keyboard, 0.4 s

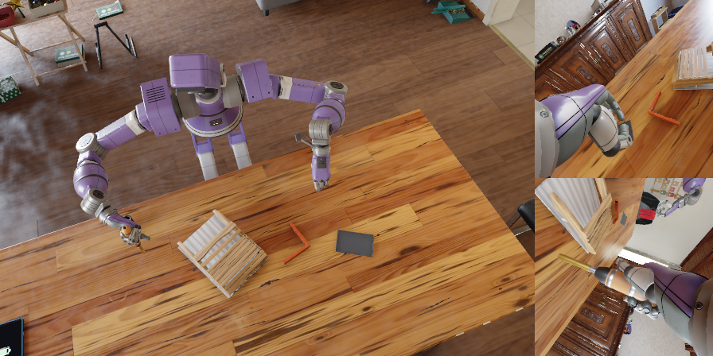R -561 1341 570, 17 35 -92, 98 7 20, 0, tips 66 96 78, 21 32 75, 5 28 62, -11 27 52. L 90 1376 837, 0 100 0, -2 0 100, 2, tips 18 -34 106, 18 -60 107, 7 -43 74, -10 -40 66. Base. Camera 2397, -6 84 53, 100 7 0

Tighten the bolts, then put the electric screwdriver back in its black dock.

B -95 14 -8.9
